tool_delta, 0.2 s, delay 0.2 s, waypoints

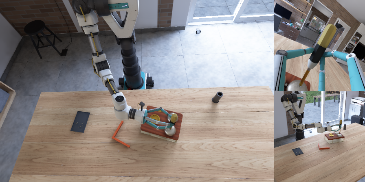R 115 827 271, 96 -6 -28, -28 2 -96, 18, tips 0 -23 198, 5 11 195, -3 11 194. Base. Camera 1808, -8 86 50, 100 9 0

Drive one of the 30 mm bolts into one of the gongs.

R495503498500499501501t500532488i479479487m518477487
